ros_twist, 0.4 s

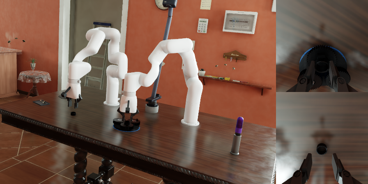R 480 -369 78, 0 0 -100, 0 -100 0, 48. L 471 55 73, -1 0 -100, 46 -89 0, 34. Camera 1949 877 649, -86 -45 -23, -48 88 9

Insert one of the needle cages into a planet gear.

right_twist: {linear: {x: 0.000, y: 0.000, z: 0.000}, angular: {x: 0.00, y: 0.00, z: 0.00}}
right_gripper: {position: 0.048}
left_twist: {linear: {x: 0.001, y: 0.005, z: -0.011}, angular: {x: 0.00, y: 0.01, z: 0.16}}
left_gripper: {position: 0.000}
